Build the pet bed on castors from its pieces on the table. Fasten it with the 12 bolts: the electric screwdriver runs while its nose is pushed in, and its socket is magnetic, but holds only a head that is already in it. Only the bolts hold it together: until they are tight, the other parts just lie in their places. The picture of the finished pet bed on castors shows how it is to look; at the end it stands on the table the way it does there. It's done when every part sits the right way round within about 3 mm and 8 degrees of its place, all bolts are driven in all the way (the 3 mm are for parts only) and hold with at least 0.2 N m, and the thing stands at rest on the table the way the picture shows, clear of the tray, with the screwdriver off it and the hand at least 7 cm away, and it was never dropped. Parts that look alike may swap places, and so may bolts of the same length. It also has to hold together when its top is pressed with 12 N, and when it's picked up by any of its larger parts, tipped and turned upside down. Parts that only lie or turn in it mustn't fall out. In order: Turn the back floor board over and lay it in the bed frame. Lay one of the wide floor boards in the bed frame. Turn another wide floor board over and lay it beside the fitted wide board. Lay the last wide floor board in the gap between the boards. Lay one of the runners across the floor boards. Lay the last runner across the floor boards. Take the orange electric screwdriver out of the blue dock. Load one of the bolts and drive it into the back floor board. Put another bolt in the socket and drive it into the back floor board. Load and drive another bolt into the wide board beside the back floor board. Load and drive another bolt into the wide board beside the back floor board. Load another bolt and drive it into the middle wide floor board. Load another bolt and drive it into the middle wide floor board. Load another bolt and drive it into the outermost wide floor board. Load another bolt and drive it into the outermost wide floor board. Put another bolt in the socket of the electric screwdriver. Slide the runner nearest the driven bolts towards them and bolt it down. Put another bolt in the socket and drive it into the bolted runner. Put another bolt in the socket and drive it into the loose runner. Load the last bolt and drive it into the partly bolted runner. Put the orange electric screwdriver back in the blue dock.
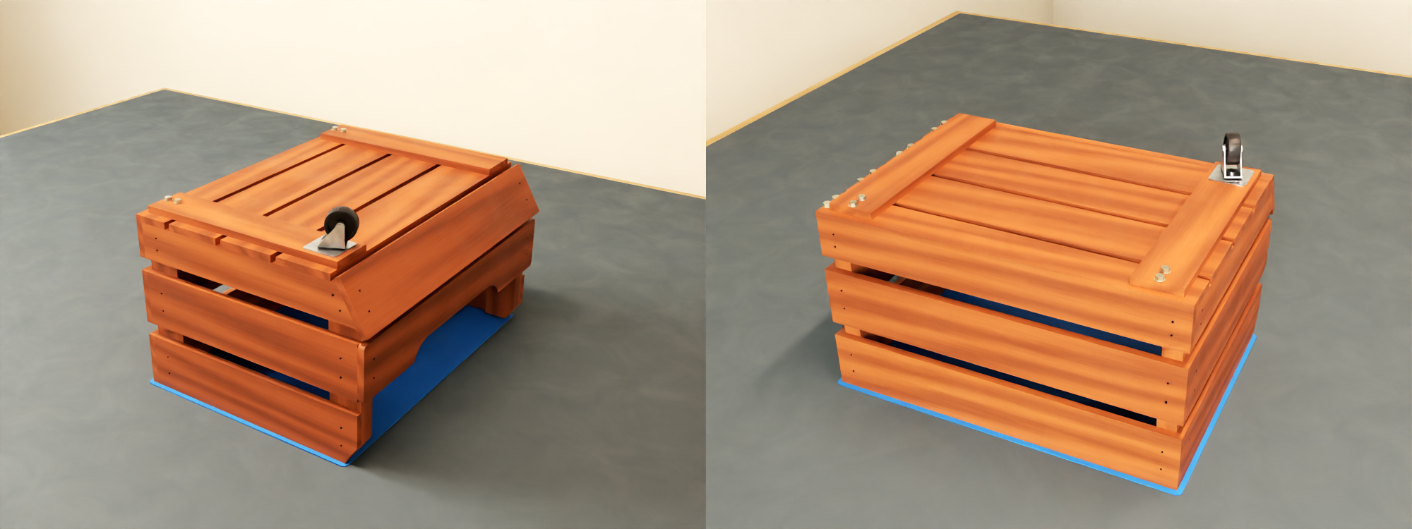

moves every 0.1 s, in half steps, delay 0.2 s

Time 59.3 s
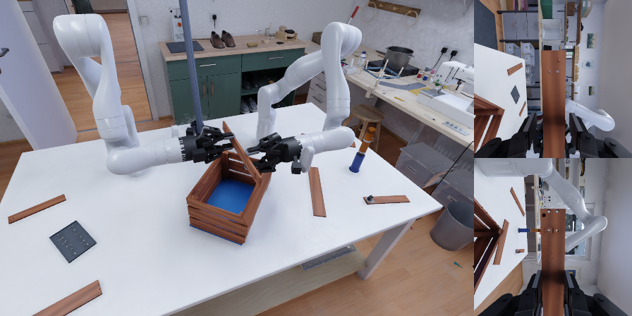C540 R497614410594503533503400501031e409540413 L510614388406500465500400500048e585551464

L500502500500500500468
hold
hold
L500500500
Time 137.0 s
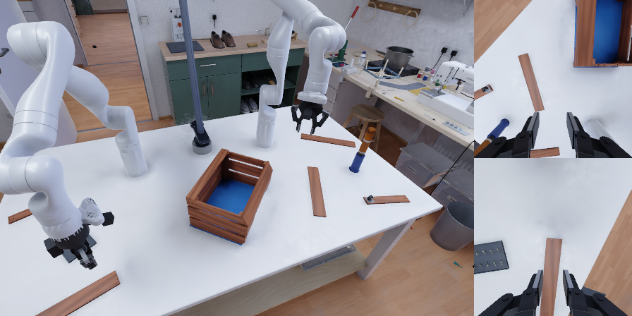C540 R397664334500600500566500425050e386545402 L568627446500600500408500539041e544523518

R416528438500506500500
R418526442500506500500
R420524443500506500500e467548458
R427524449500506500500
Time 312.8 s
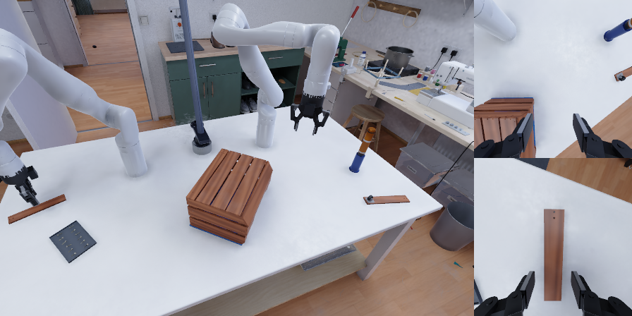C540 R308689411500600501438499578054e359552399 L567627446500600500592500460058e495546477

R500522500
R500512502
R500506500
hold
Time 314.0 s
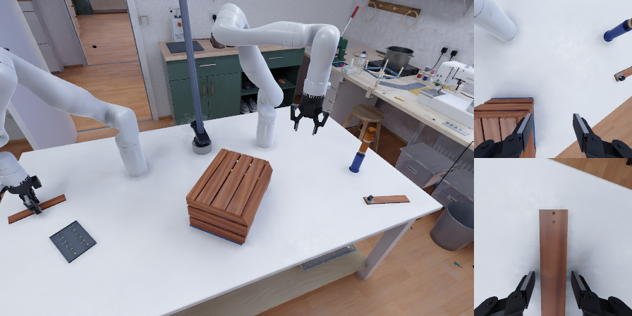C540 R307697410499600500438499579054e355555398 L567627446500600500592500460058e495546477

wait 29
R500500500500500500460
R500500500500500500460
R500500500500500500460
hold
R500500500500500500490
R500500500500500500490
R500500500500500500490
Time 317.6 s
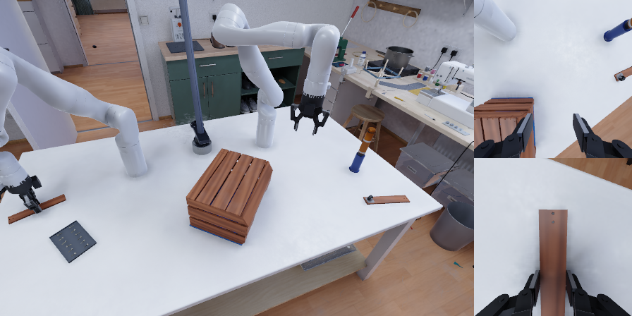C540 R307697410499600500438499579037e355555398 L567627446500600500592500460058e495546477

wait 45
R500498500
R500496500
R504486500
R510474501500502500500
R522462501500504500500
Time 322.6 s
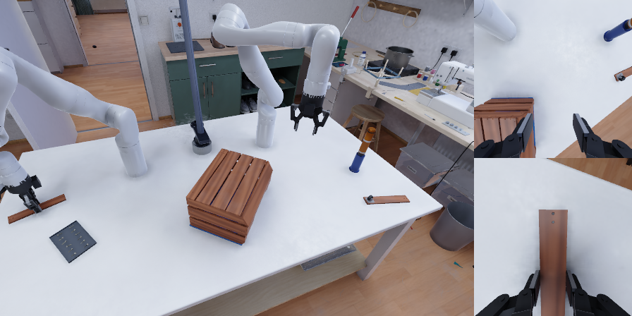C540 R307696410499600500438499579037e355555398 L567627446500600500592500460058e495546477

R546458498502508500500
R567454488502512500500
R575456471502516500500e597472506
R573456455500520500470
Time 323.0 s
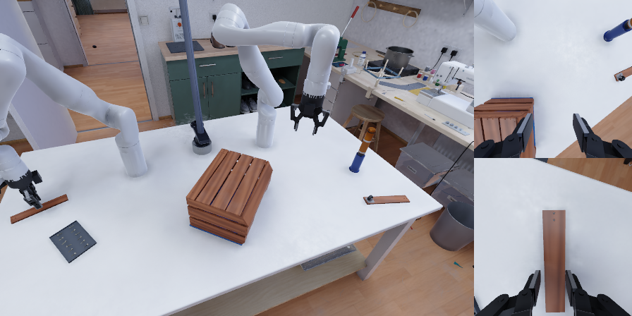C540 R314688410499600500442500581037e368547402 L567627446500600500592500460058e495546477

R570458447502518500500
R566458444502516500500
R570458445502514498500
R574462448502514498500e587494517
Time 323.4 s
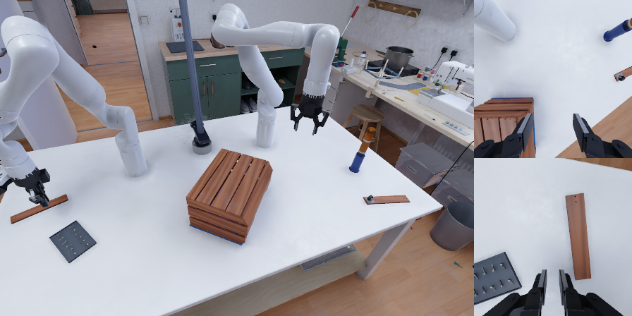C540 R329678400499600500453499588000e389542405 L567627446500600500592500460058e495546477

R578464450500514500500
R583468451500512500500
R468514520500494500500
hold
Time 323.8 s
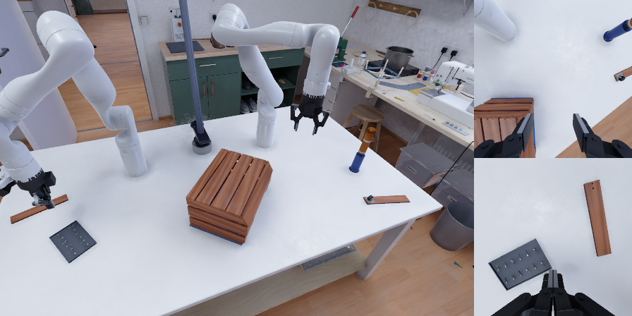C540 R343671391499600500462500592000e402541409 L567627446500600500592500460058e495546477

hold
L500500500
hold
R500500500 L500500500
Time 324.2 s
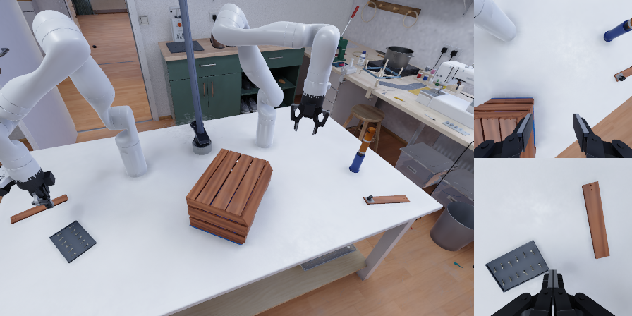C540 R340672393500600500459500591000e398541408 L568627446500600500592500460058e495546477

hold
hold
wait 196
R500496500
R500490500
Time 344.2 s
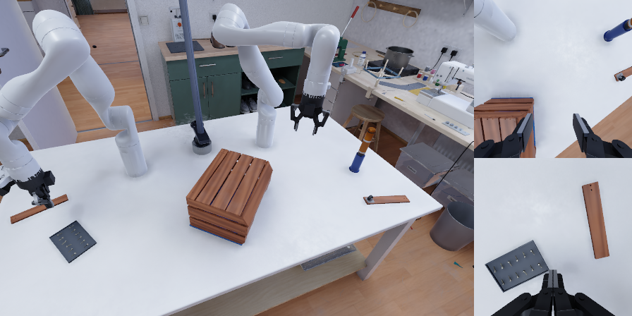C540 R339672393499600500459500591000e398541408 L567627446500600500592500460058e495546477

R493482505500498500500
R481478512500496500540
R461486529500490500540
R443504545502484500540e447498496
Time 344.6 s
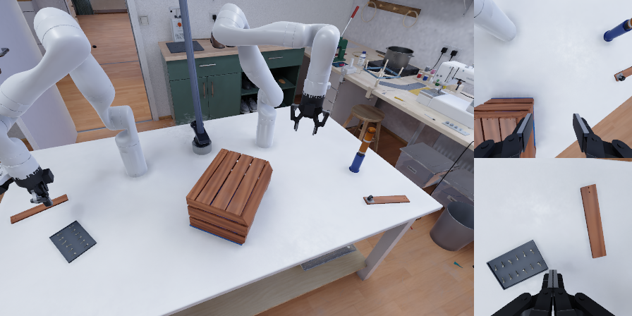C540 R338669394499600500458500591000e397539410 L567627446500600500592500460058e495546477

R430518555502482498539
R429522557500480498500
R437522558498482500500
R448522555500484500500
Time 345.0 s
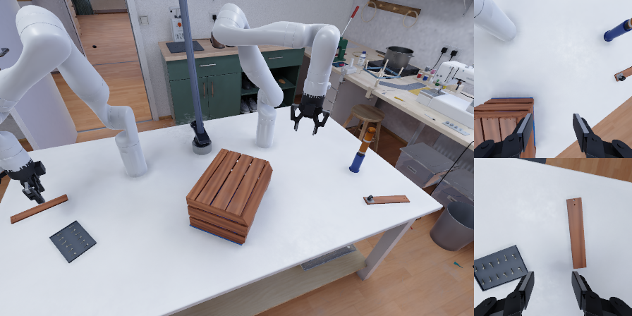C540 R324672405500600501446499584054e383539410 L568627446500600500592500460058e495546477

R465516541500488500500e458506499
R481506523
R491502511500498502500
hold
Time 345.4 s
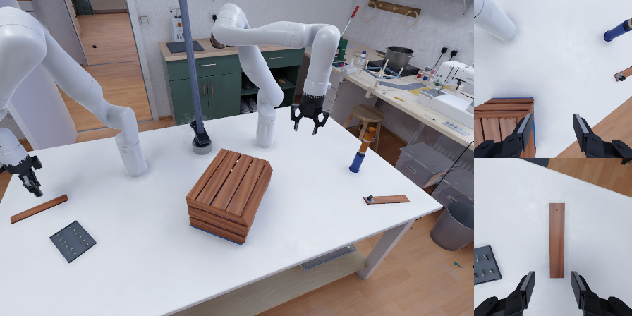C540 R316675414501600500439500579054e372540410 L568627446500600500592500460058e495546477

hold
hold
hold
hold
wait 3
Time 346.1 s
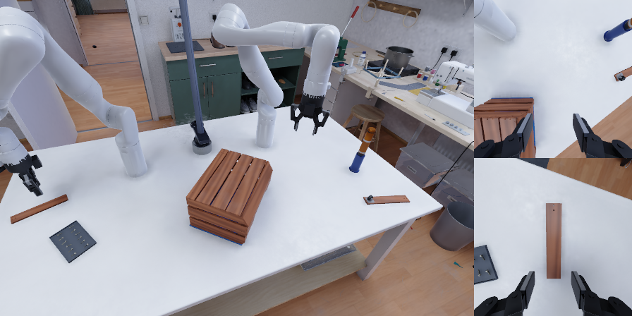C540 R316675415500600501439499579054e372540410 L567627446500600500592500460058e495546477

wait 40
R496504499
R492516497
R485536492
R480554486
R476564483
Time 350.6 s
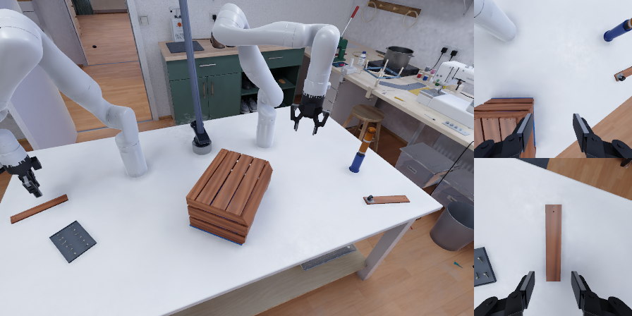C540 R314679414500600501439499579054e369543407 L568627446500600500592500460058e495546477

R478564485498500500500
R483554490
R491540495
R496526497
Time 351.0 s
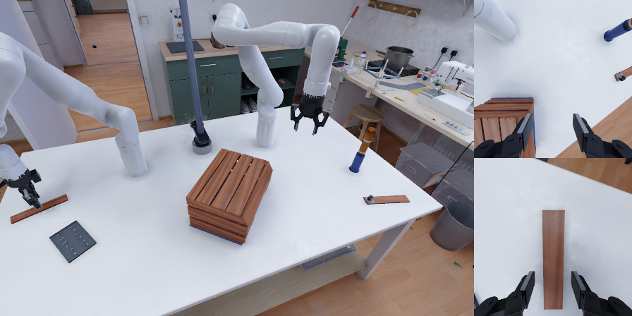C540 R309692411500600501439499579054e359551400 L568627446500600500592500460058e495546477

R500516500
R500508502
R502504500
hold
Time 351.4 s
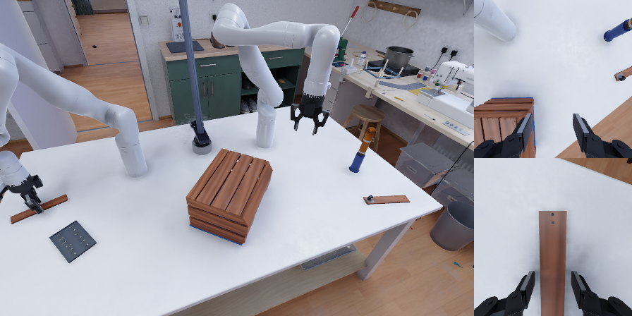C540 R309696411500600501439500579054e356553399 L567627446500600500592500460058e495546477

hold
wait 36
R500502502
R498502502
hold
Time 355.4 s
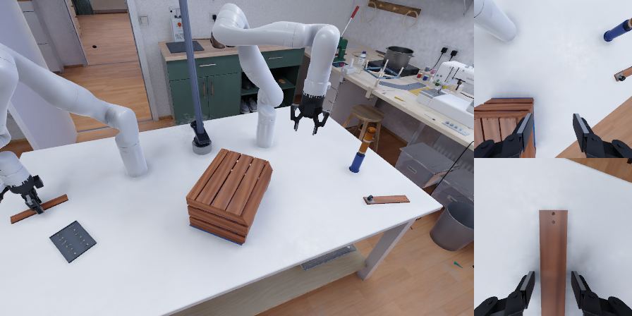C540 R309696410500600500439500579054e356553399 L568627446500600500592500460058e495546477

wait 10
R500500500500500500460
R500500500500500500460
R500500500500500500460
hold
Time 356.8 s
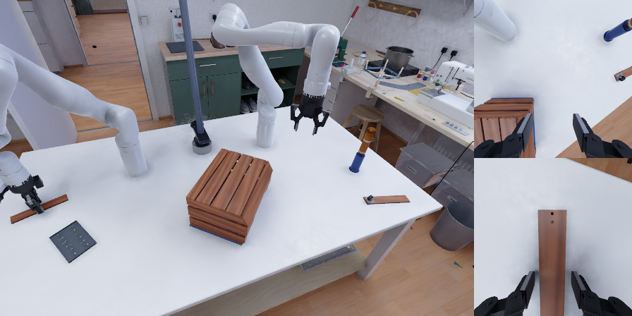C540 R309697411500600500439500579053e355554399 L568627446500600500592500460058e495546477

R500500500500500500490
R500500500500500500490
R500500500500500500490
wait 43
R500498500
R502494500
R506482501500502500500e518492500
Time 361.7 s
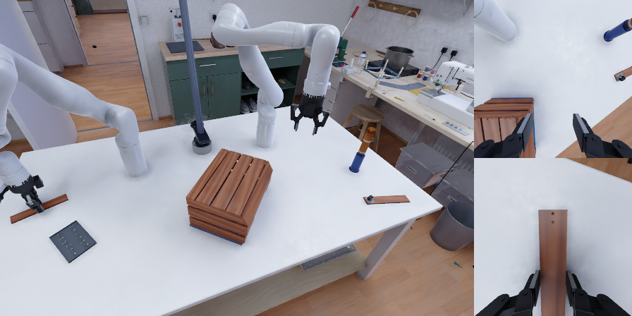C540 R309697411500600500439500579037e355553399 L567627446500600500592500460058e495546477

R510468503
R530458496500506500500
R555452489500510500500
R569452475502514500500
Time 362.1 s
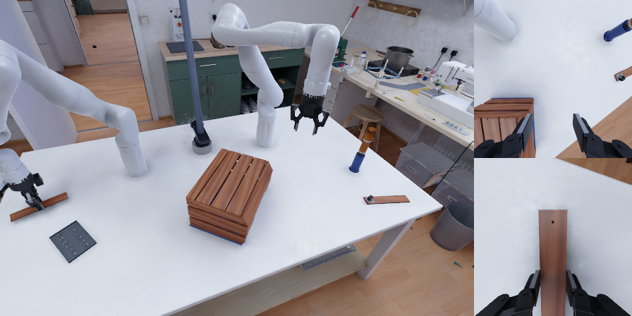C540 R311692411500600500440500580037e361549401 L567627446500600500592500460058e495546477

R570454461502516500500
R569458451502516500500
R566460445502516500500 L500500500
R567462441502516500500e590494507
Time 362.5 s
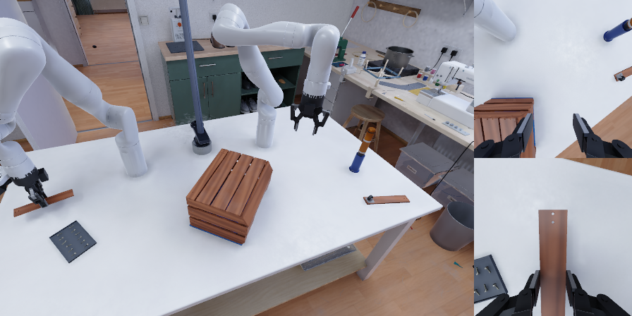C540 R323683406500600500448500585037e376544404 L567627446500600500592500460058e495546477

R575464440500516498500
R584466445500514498500
R586468449500512500500e588498523
R589470455502512500500
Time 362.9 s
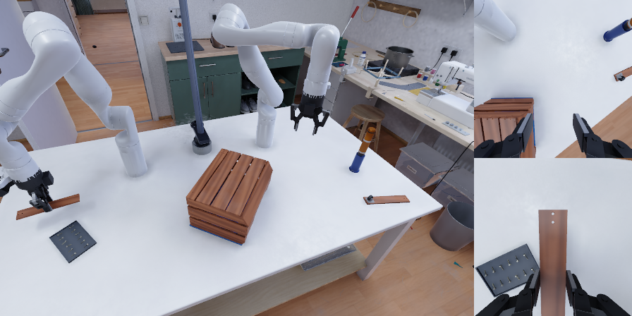C540 R340673393500600500460500592037e399541409 L567627446500600500592500460058e495546477

R590470463502512500500
R591472471500510500500
R591474473500508500500
R592476477500508500500
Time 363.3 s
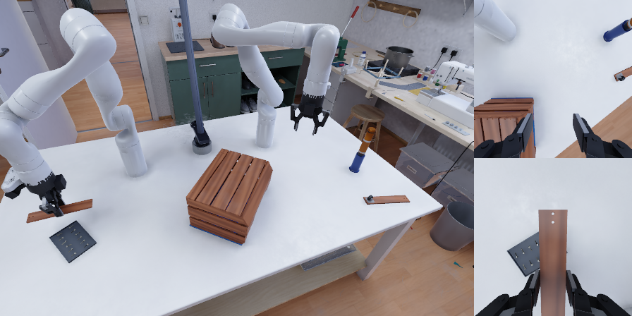C540 R359666384499600500468500595037e417540417 L567627446500600500592500460058e495546477

R593476482502508498500e561504541
R591478489502508498500
R590480493500508500500
R591480501500508500500
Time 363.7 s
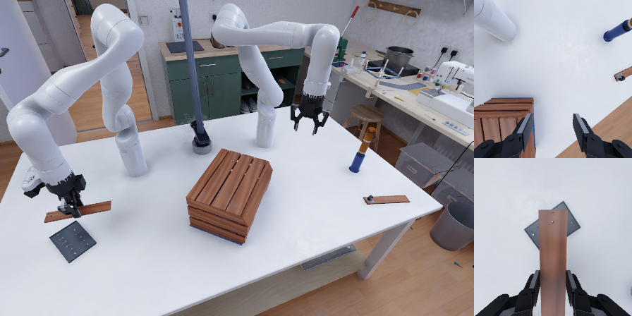C540 R379661379500600500474500597037e430540426 L567627446500600500592500460058e495546477

R594480507500508500500
R592480511500508500500e546506559
R591482519502508498500
R590480527502508498500
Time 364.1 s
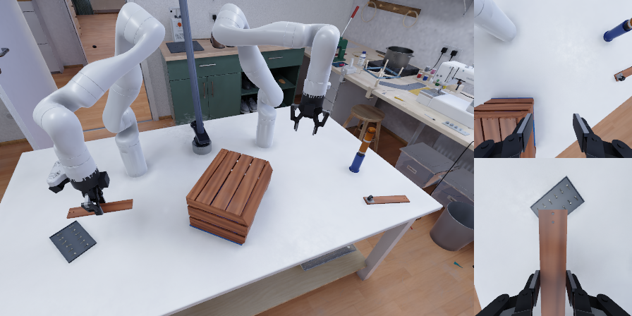C540 R399656380499600499481500598037e440541439 L567627446500600500592500460058e495546477

R591478533500508500500e539510572
R589478537500510500500
R588480542502510500500
R584486544502510500500
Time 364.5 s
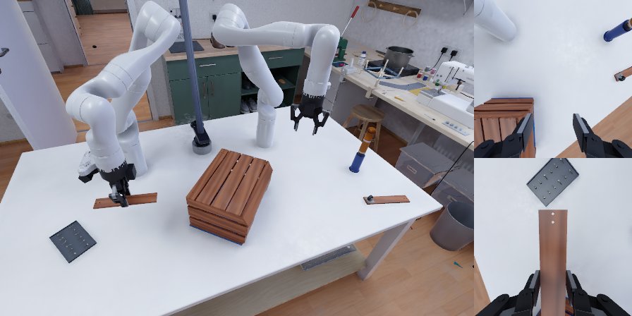C540 R418652385499600499487501599037e448542455 L567627446500600500592500460058e495546477

R584492546502510500500
R581494550502510498500
R578496557500512498500e525526573
R574496563500514500500
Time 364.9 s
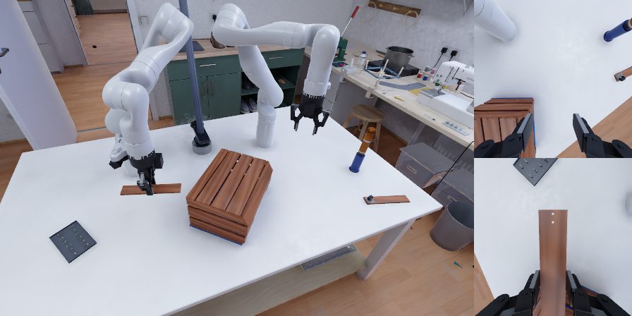C540 R436649395499600500495500600037e454546470 L567627446500600500592500460058e495546477

R571498570502514500500
R569500572502516500500
R568504576500520498500
R573504570500520500500
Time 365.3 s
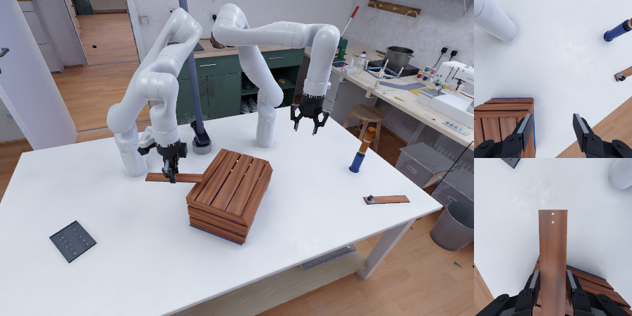C540 R452648409500600500506500600037e458553488 L567627446500600500592500460058e495546477

R580500557502520500500
R590498539502520500500
R598502524502518498500e534546514
R602504513502516498500
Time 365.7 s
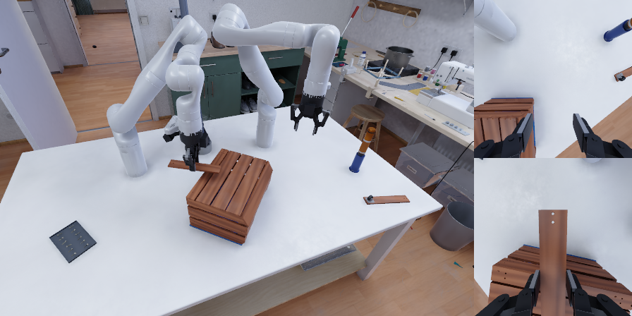C540 R469648422499600499521501598037e462562502 L567627446500600500592500460058e495546477

R602502510502516498500
R596502506502514498500
R583508502502512498500
R560516499502510498500
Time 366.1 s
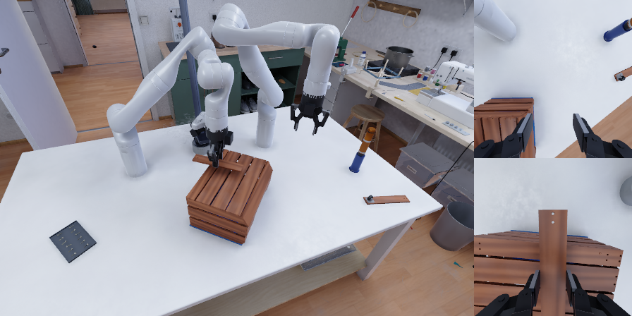C540 R491648426499600499534501594037e469571501 L567627446500600500592500460058e495546478

R536524500e519526494
R518524498500502498500
R508516497
R501506496
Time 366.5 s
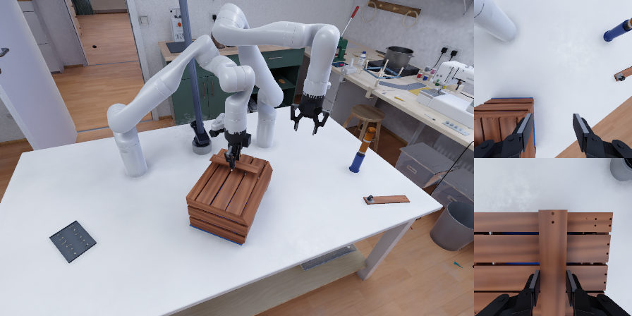C540 R502652427500600500539500592037e473577500 L567627446500600500592500460058e495546477

hold
hold
hold
hold
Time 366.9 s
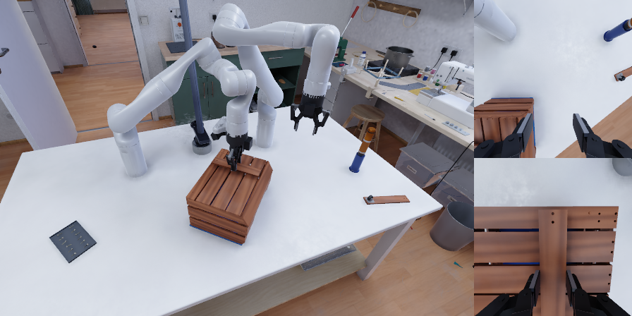C540 R502654426500600500539500592037e474577499 L567627446500600500592500460058e495546477

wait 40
R500502500
R500506500
R500510500
R500512500
R500510502
R500506502
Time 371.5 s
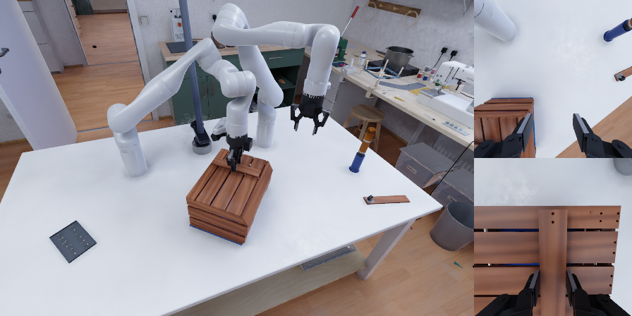C540 R502655426500600500539500592037e474578500 L567627446500600500592500460058e495546477

R502502500
R502502500
hold
hold
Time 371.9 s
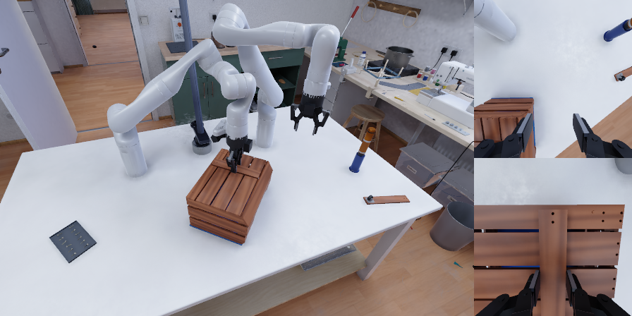C540 R502656426500600500539500592037e474578500 L567627446500600500592500460058e495546477

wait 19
R500502500500500500515
R500502500500500500510
hold
hold
hold
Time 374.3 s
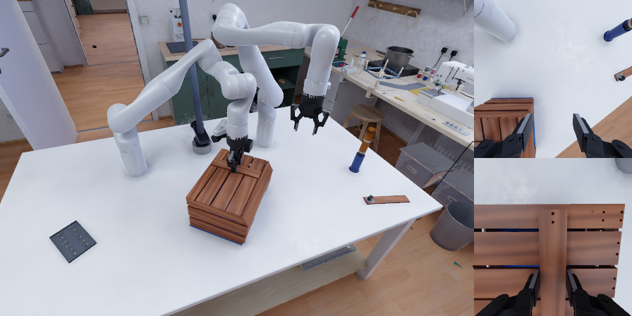C540 R503656426500600499539501592046e474578500 L567627446500600500592500460058e495546477

hold
hold
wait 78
R500496500 L504502500500502500500
R498488500 L512506497500504500500
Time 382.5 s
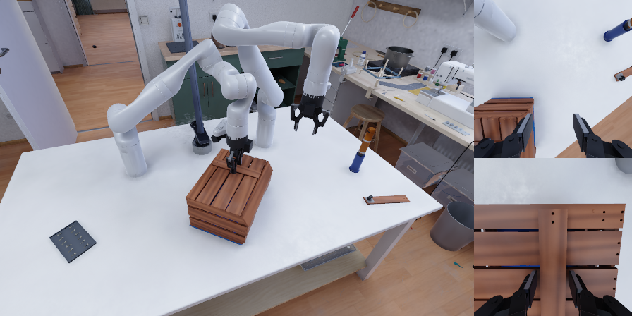C540 R503656426500600500539501592047e474578500 L567627446500600500592500460058e495546477

R491474495 L531514488500510500500
R478464489 L548524482500516500500
R455462479 L562530482500522500500
R432466474e482466488 L572536483500526500495
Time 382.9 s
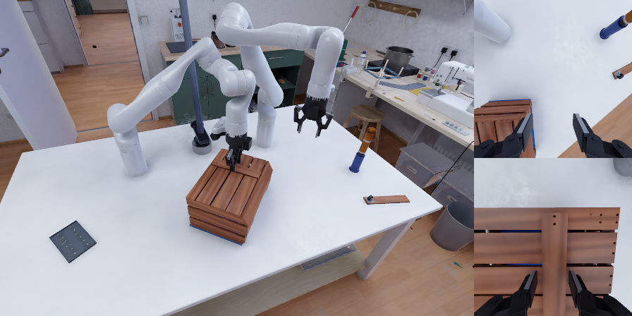C540 R500651425500600499539501592047e473575499 L573630444500600500589500454058e501544474

R415470466 L580542480498528498500
R407472461500500500500 L584546478498530498500
R404472457e478460472 L588544475498530498500
R407472461 L594544474500530498500
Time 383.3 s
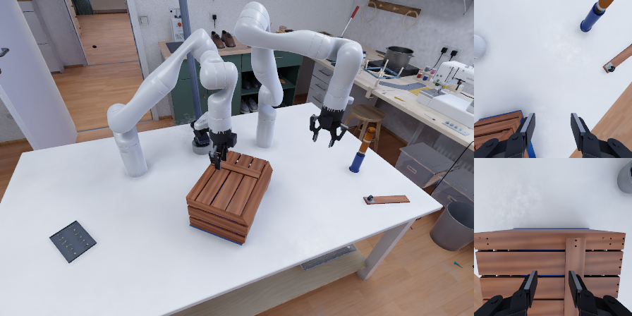C540 R483645418501600500539500592047e468566496 L590639440500600500577500437053e517543466

R407472467 L596544476500532498500e586526445
R407474469 L596544478498532500500
R409476467 L594544476498530500500
R410474461 L590544475498530498500
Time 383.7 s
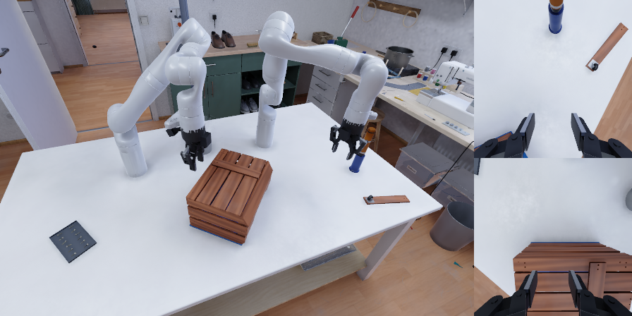C540 R463639411501600500539500592047e462557490 L610649434499600501560501420053e537548454

R413472452 L589546473498532498500e582540462
R417474448 L594548474498530498500
R418476454 L592550479498530498500
R421476463 L592548480498532498500
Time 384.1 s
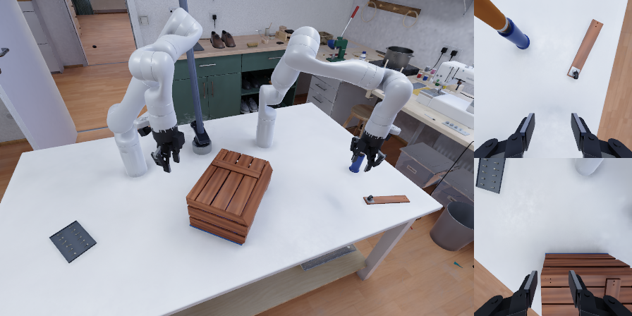C540 R445633402501600500539500592047e455548479 L629659429500600501541501409053e556557445

R426478475 L590546479498532500500
R438484484 L586546477498530500500
R459490493 L578542478500526498500
R481494496 L566538482500522498500e560548493
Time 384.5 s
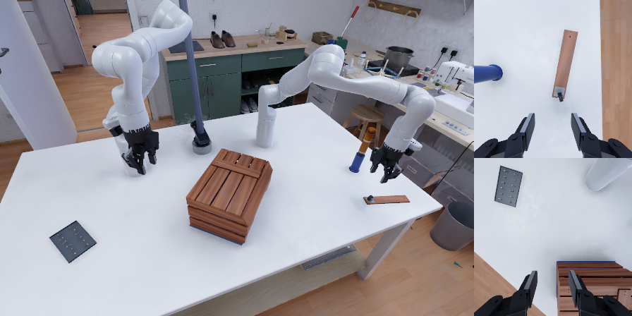C540 R429629396501600500539500592047e449542472 L648668424499600500518501402053e575568442

L541524487498514498500
L521512493498506498500
R500500500
hold
